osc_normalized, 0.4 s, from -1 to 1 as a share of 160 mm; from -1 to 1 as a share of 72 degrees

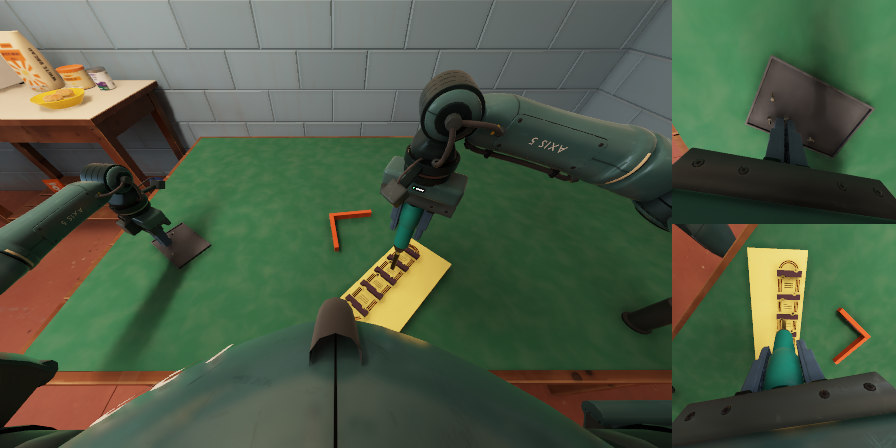R 380 -131 207, 1 -1 -100, 50 86 0, 35. L 491 475 23, -1 0 -100, -40 -92 0, 3. Base. Head 0 48. Camera 109 0 515, 67 0 -74, 0 -100 0

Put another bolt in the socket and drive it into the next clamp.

[0.019, 0.370, 0.143, 0.006, 0.002, -0.001, 0.98, -0.078, -0.291, 0.143, -0.126, -0.011, -0.104, 0.89, 0.000, 0.000, 0.000, 0.000, 0.000]
